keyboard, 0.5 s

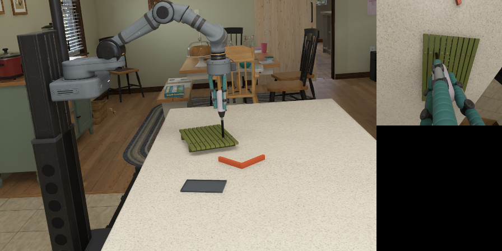R 105 441 1859, -1 100 0, -52 0 -86, 33. Base. Camera 631, -2 27 96, 100 8 0

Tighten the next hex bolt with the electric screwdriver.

> r9 s3 x33
